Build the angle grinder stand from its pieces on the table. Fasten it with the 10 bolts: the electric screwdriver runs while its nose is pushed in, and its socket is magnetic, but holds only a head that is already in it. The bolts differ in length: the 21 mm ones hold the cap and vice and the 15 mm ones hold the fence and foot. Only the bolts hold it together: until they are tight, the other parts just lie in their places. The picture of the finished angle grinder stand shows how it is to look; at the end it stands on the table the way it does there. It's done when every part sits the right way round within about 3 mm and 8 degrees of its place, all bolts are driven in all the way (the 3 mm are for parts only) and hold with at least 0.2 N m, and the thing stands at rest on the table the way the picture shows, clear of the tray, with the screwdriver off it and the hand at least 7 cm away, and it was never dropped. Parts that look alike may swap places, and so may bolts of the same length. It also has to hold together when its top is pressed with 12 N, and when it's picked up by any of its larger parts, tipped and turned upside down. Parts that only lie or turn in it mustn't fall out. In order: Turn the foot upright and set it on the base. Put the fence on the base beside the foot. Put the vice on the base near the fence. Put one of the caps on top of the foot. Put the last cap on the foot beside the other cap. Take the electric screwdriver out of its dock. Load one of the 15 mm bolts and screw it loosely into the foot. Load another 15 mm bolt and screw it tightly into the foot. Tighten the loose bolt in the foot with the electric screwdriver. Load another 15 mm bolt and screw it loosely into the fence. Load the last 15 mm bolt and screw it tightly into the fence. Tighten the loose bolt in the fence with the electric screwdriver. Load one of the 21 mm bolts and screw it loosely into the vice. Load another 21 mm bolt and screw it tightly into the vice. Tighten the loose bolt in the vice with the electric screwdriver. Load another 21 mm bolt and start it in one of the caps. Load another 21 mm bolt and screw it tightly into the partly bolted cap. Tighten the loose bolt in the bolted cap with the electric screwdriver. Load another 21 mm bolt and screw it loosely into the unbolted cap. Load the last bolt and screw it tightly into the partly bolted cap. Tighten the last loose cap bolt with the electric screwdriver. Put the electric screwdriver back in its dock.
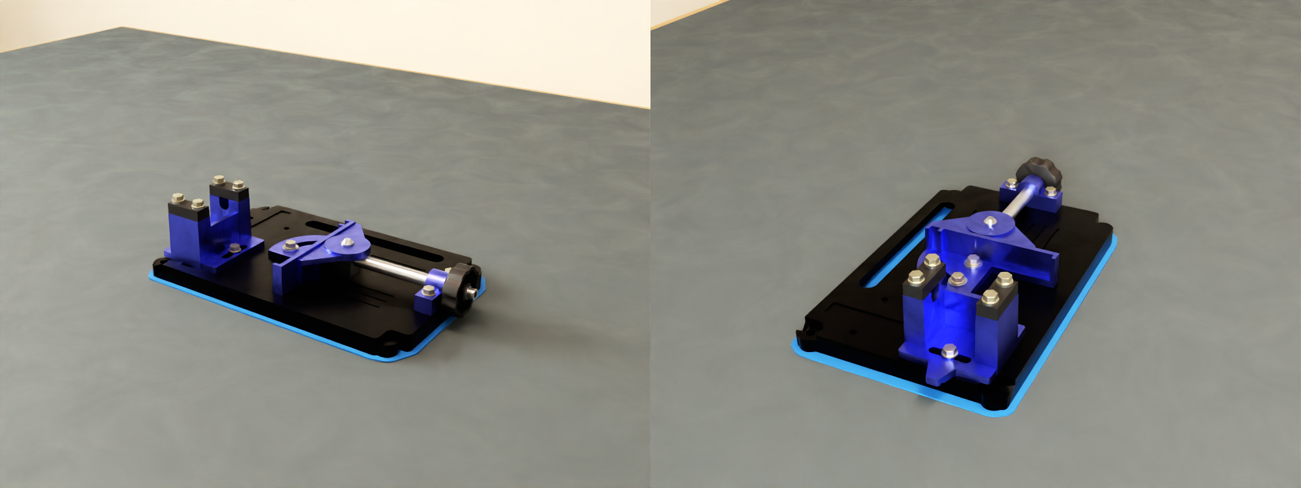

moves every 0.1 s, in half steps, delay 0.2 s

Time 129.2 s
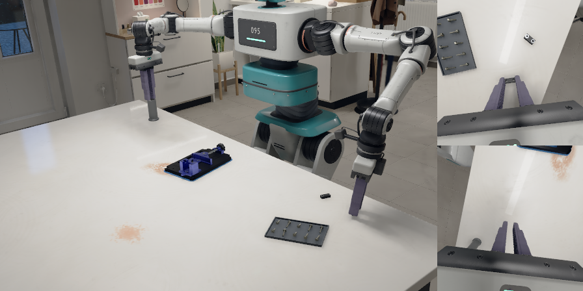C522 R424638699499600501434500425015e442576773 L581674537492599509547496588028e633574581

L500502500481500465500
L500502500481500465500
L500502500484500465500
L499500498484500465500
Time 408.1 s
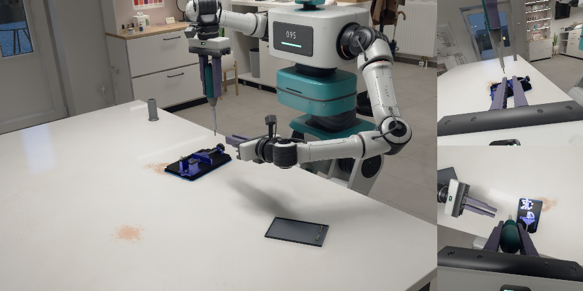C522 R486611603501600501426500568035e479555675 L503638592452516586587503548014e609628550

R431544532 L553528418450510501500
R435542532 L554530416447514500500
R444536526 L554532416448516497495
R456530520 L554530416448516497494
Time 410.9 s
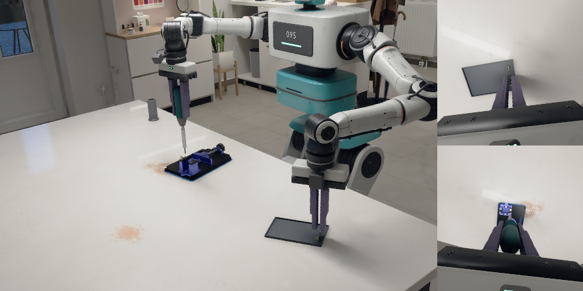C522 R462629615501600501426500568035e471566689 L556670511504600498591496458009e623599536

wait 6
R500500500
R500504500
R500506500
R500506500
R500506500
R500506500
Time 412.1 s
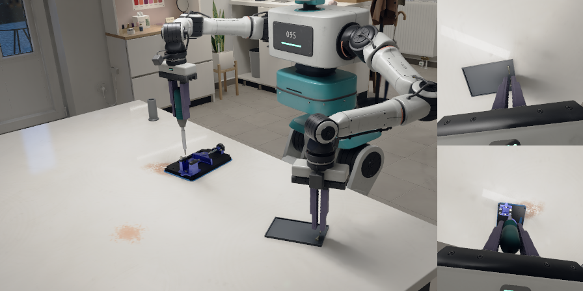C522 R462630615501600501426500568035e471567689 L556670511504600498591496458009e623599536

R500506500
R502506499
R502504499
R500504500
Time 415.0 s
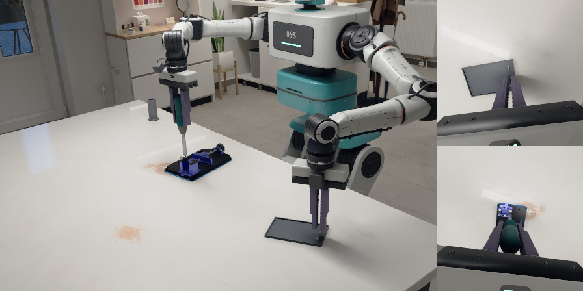C522 R462636615501600501426500568035e470570689 L556670511503600498591496458009e623599536

R503506501
R503510501
R500512500
R500512500
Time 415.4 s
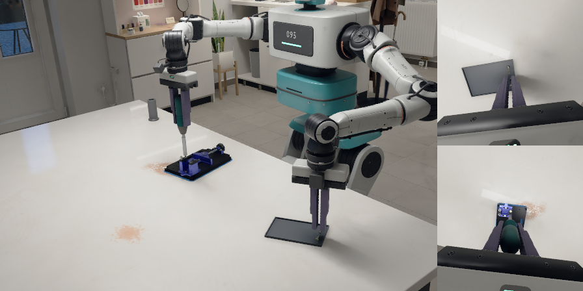C522 R462636615500600501426500568035e470570689 L556670511503600498591496458009e623599536

hold
R500510500
hold
hold
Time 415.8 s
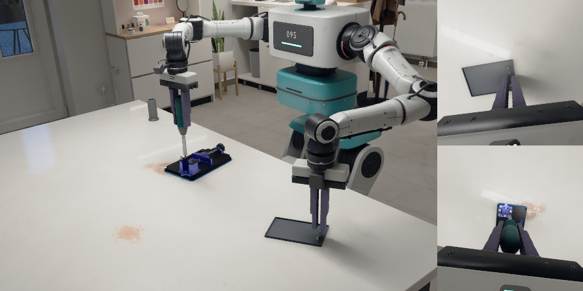C522 R462637615500600501426500568035e470570689 L556670511503600498591496458009e623599536

hold
hold
hold
R500510500
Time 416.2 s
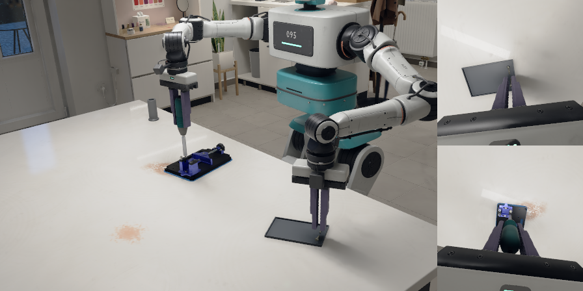C522 R462637615500600501426500568035e470570689 L556670511503600498591496458009e623599536

R500512500
hold
hold
R500510500
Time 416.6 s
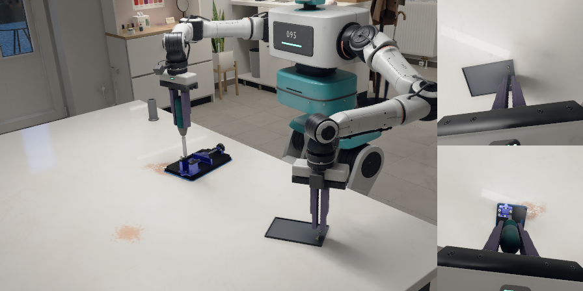C522 R462637615500600501426500568035e470570689 L556670511503600498591496458009e623599536

hold
R500512500
hold
hold
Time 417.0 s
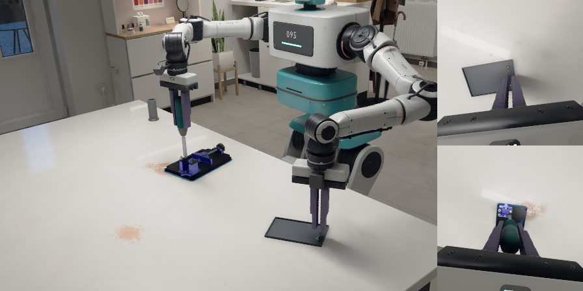C522 R462637615500600501426500568035e470570689 L556670511503600498591496458009e623599536

hold
R500512500
hold
hold
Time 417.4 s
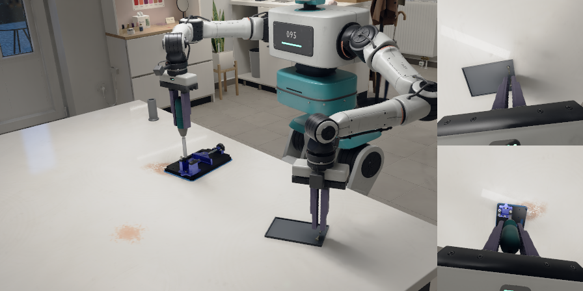C522 R462638615500600501426500568035e470571689 L556670511503600498591496458009e623599536

hold
hold
R500512500
hold
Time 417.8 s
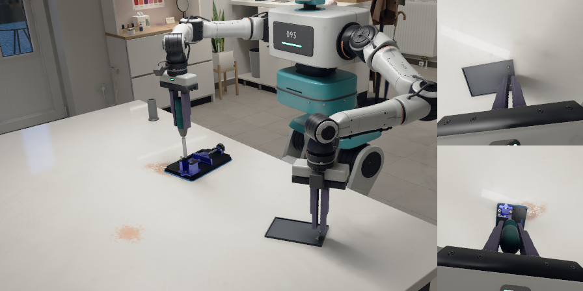C522 R462638615500600501426500568035e470571689 L556670511503600498591496458009e623599536

hold
hold
hold
hold
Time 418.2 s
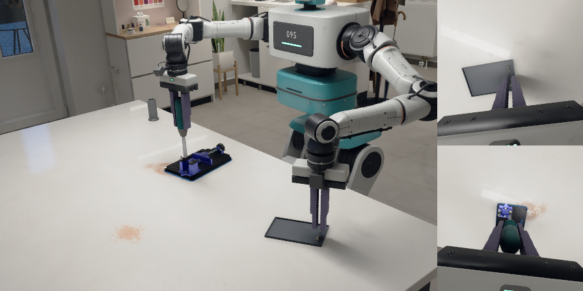C522 R462638615500600501426500568035e470571689 L556670511503600498591496458009e623599536

R500510500
R500512500
hold
hold
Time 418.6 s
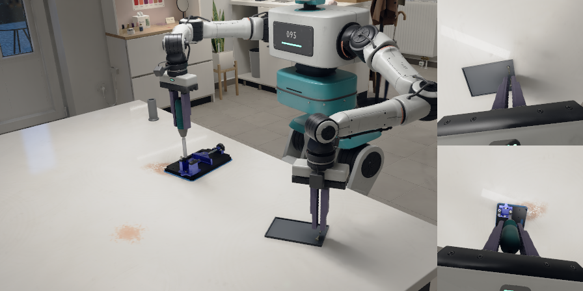C522 R462638615500600501426500568035e470571689 L556670511503600498591496458009e623599536

hold
hold
Re499524503
R500504500
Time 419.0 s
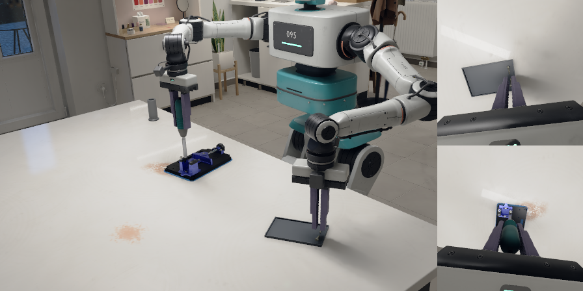C522 R462638615500600501426500568035e470571689 L556670511503600498591496458009e623599536

R500492500
R499482498
R494480492
R487476486
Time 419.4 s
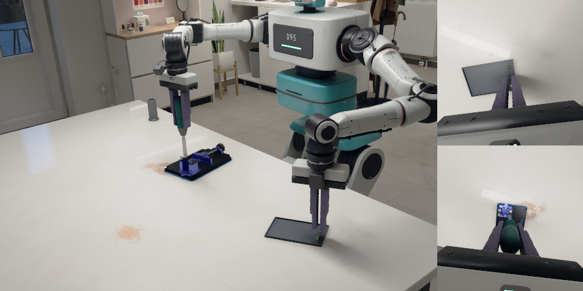C522 R462637615501600501426500568035e470573689 L556670511504600498591496458009e624601536

R485486483
R487496486
hold
hold
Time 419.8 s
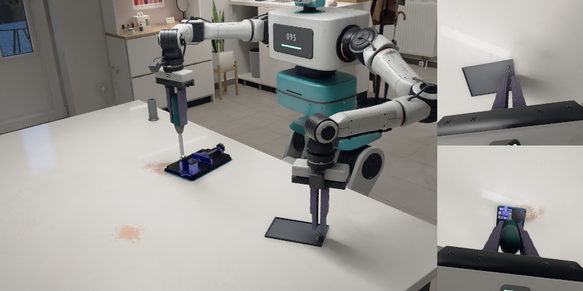C522 R459634612501600501426500568035e472571686 L556670511504600498591496458009e624601536

hold
hold
hold
R500496500499502498500
R498498501
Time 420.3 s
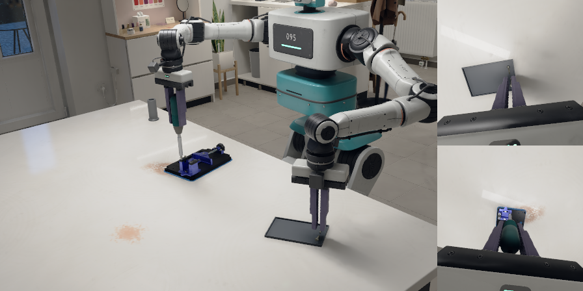C522 R459634611500600501426500568035e472571685 L556670511504600498591496458009e624601536

R498502501
R500504500
R502504499
R502502499
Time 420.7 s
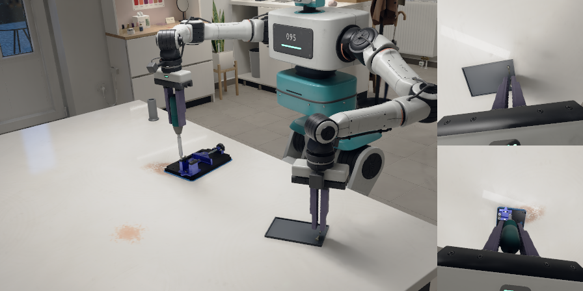C522 R458635611501600500427501568035e472571685 L556670511504600498591496458009e624601536

R502502499
R500498500
hold
hold
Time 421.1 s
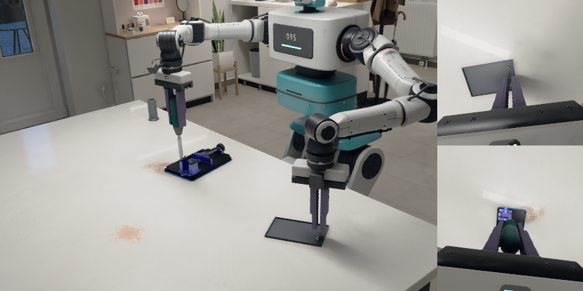C522 R458635611501600500427501568035e472572685 L556670511504600498591496458009e624601536

hold
hold
hold
hold
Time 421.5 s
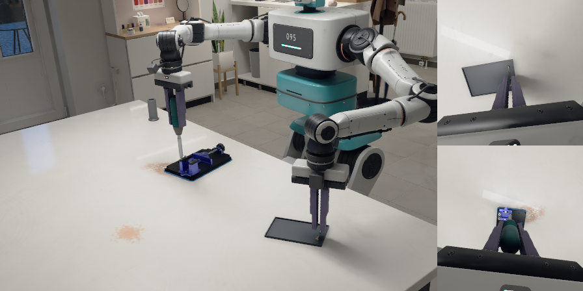C522 R458635611501600500427501568035e472572685 L556670511504600498591496458009e624601536

hold
R497500499
hold
R500502500
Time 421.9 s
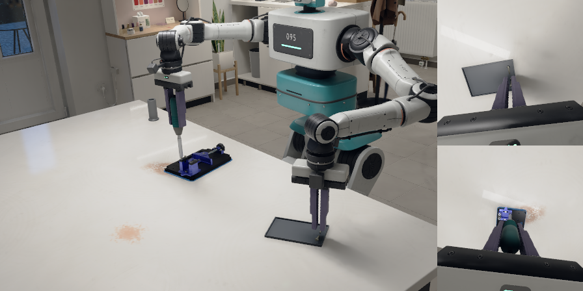C522 R458635611501600500427501568035e472572685 L556670511504600498591496458009e624601536

R500504500
R503508501
R502512499
R500514500
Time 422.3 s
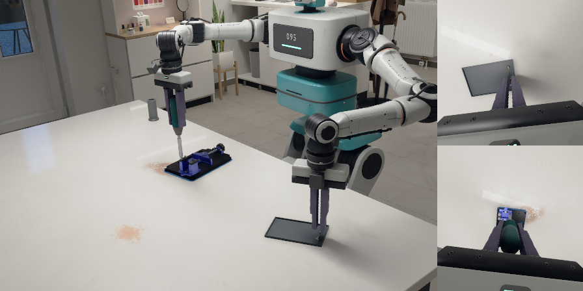C522 R458635611501600500427501568035e472572685 L556670511503600498591496458009e624601536

R500512500
hold
hold
hold
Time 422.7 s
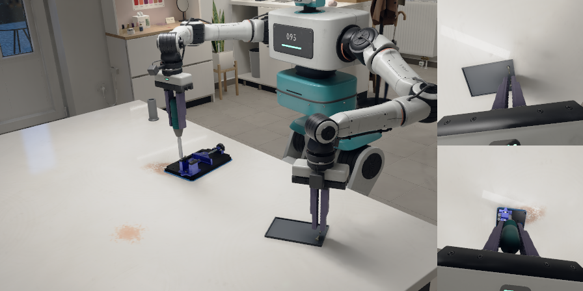C522 R458637611501600500427500568035e472573685 L556670511503600498591496458009e624601536

hold
R500508500
R500510500
hold
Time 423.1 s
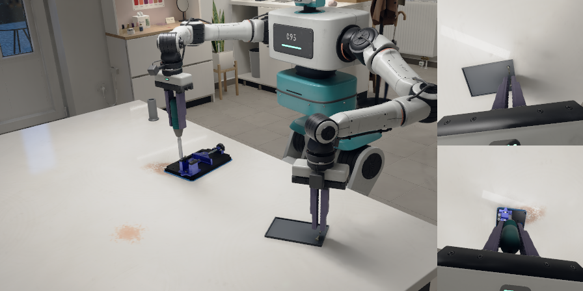C522 R458637611501600500427500568035e472573685 L556670511503600498591496458009e624601536

hold
R500510500
hold
R500510500
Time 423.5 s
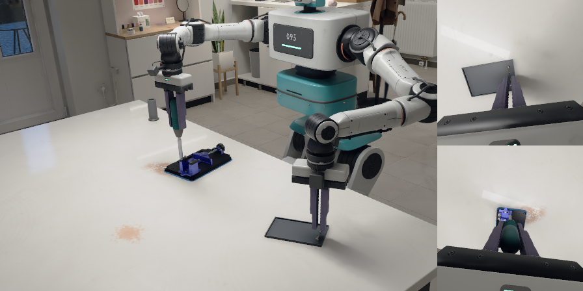C522 R458637611501600500427500568035e472573685 L556670511503600498591496458009e624601536

hold
R500510500
hold
R500510500
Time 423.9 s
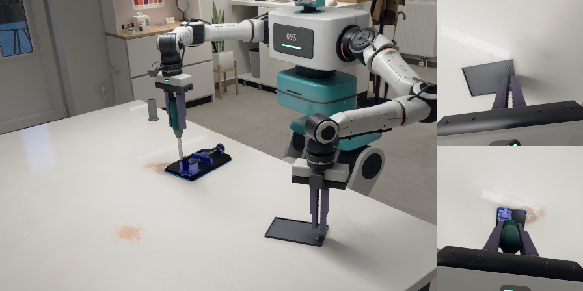C522 R458637611501600500427501568035e472573685 L556670511503600498591496458009e624601536

R500510500
hold
R500510500
R500512500
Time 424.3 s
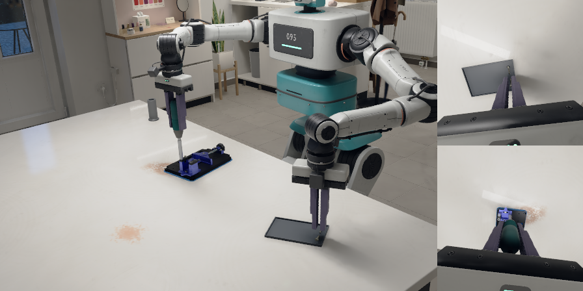C522 R458638611501600500427500568035e472573685 L556670511503600498591496458009e624601536

hold
hold
hold
R500510500
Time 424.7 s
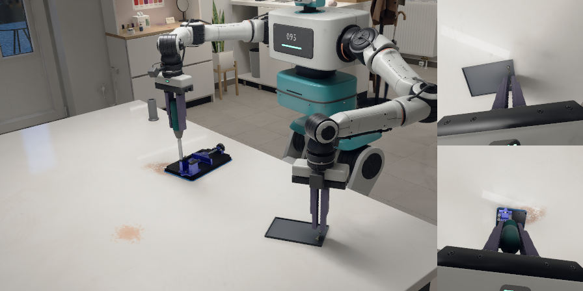C522 R458638611501600500427500568035e472573685 L556670511503600498591496458009e624601536

hold
R500512500
hold
R500510500
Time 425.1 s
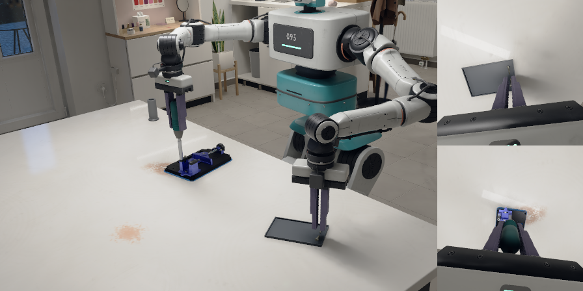C522 R458638611501600500426500568035e472573685 L556670511503600498591496458009e624601536

hold
hold
hold
R500512500
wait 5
Re498518501
hold
hold
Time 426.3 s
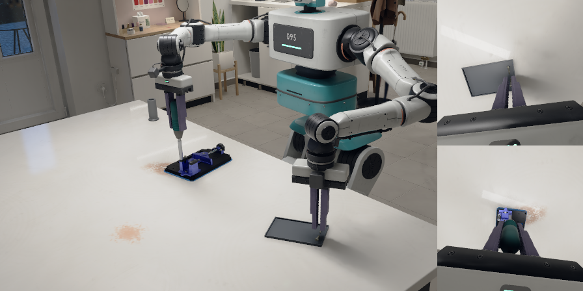C522 R458638611501600500427500568035e472573685 L556670511503600498591496458009e624601536

hold
hold
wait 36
L501502502498500496500
L501504506497500493500
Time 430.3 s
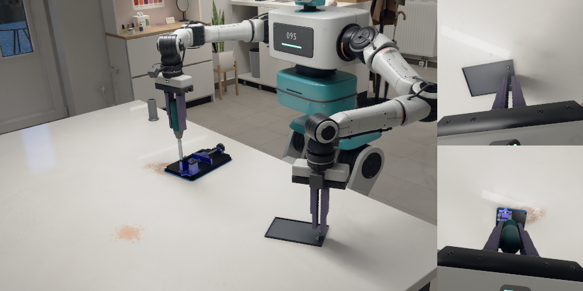C522 R458638611501600500427500568035e472575685 L556670511503600498591496458009e623600536

L501506506497500493500
L501506506497500495500
L503506505497500493500
L503506505497498493500
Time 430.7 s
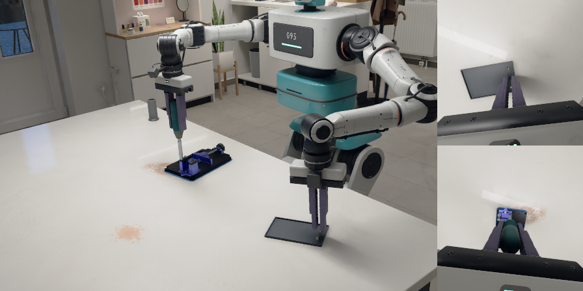C522 R458638611501600500427500568035e472575685 L556671512508600496591491459009e622601536

L502504508498498492500
L503504507498500492500
L503504505497500495500
L503504505497500495500
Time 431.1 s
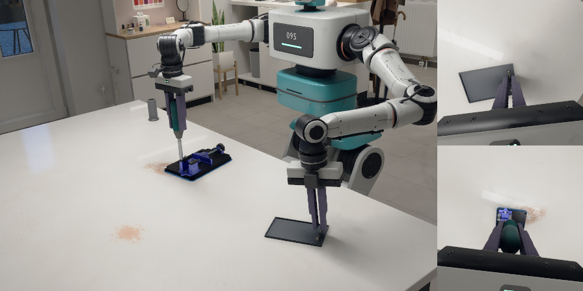C522 R458638611501600500427500568035e472575685 L557672513513599494590485460009e620602536

L503506505
L500508504
L501510502
L498512501
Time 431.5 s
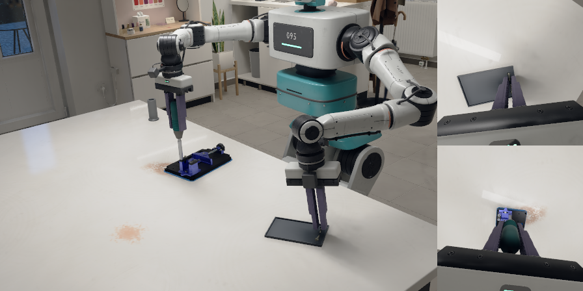C522 R458638611501600500427500568035e472575685 L558673515516598492590482460009e619603536

L498512501
L498510501
L496506502
L495502503501500502500
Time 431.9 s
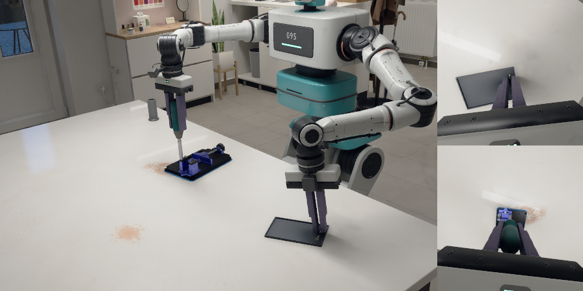C522 R458638611501600500427500568035e472575685 L558675515516598492590482460009e619603536

L496502502503500507500
L500504500507500515500
L499506498508500516500
L499506498507500515500
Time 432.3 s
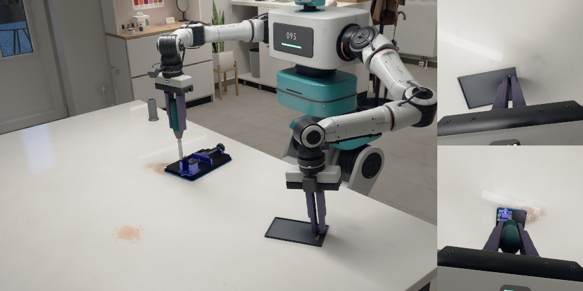C522 R458638611501600500427500568035e472575685 L557676515512599494590486459009e620603537

hold
hold
L498502501500500500500
hold
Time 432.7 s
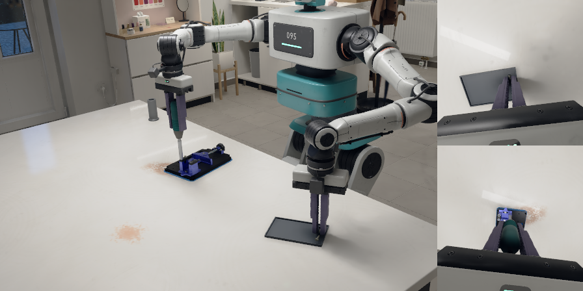C522 R458638611501600500427500568035e472575685 L557676515504600498591496459009e625601537

L499502498500500500492
hold
hold
hold
R500510500
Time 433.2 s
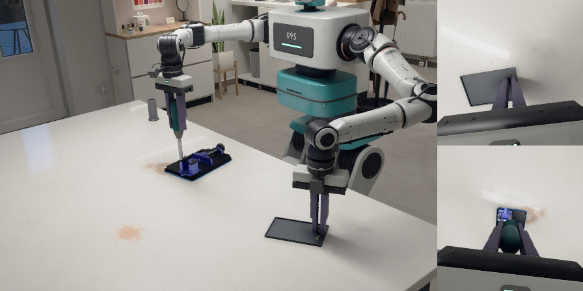C522 R458638611501600500427500568035e472575685 L557676515504600498591496459003e625601537

R500500500 L500492500
R500484500 L498474501
R510468498 L487462515506494504500
R525448493 L473460537515488509500
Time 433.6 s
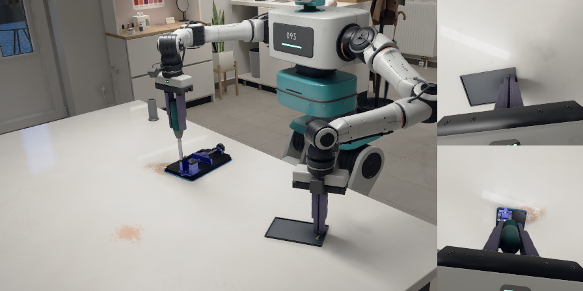C522 R458638611501600500427500568035e472575685 L557676515504600498591496459003e625601537

R547436487 L458464561526480514500
R566438481 L443470581536474516500
R575440476 L439474592541472518500
R578442477 L440472594543472517500
